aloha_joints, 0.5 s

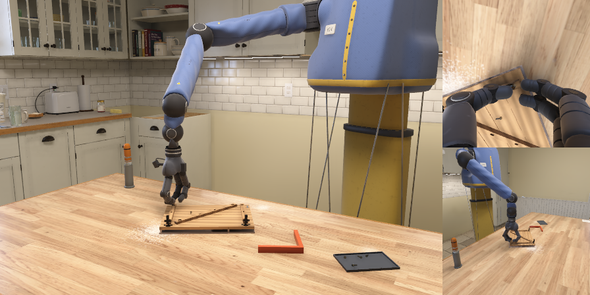R joints 81 16 -126 66 -51 6 -67, 865 -133 43, 0 0 -100, -84 -54 0, 12, tips 0 -18 158, 15 17 160, -15 16 160. Torso joints 927. Base. Camera 1505 1152 523, -54 -82 -19, -83 55 0
[1.416, 0.281, -2.196, 1.160, -0.892, 0.106, -1.174, 0.08, 0.000, -0.018, 0.158, 0.015, 0.017, 0.160, -0.015, 0.016, 0.160, 0.927, 0.000, 0.000, 0.000]

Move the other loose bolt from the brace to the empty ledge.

[1.444, 0.291, -2.181, 1.212, -0.917, 0.093, -1.147, 0.08, 0.000, -0.018, 0.158, 0.015, 0.017, 0.160, -0.015, 0.016, 0.160, 0.927, 0.000, 0.000, 0.000]
